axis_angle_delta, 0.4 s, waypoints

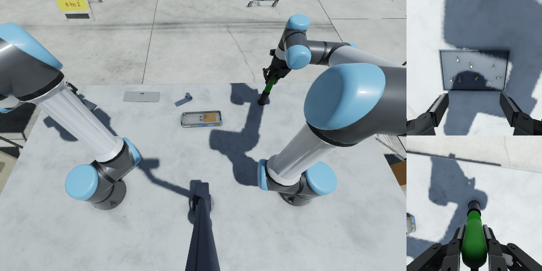R 553 -355 176, 0 0 -100, 13 -99 0, 31. L 523 704 64, 1 0 -100, -87 49 -1, 85. Camera -96 -1 845, 46 -1 -89, -2 -100 0

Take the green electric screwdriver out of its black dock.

right position: 0.0 0.0 0.0; rotation: 0.84 -0.54 0.06 0.2; gripper: 2.1
left position: 0.0 0.0 0.0
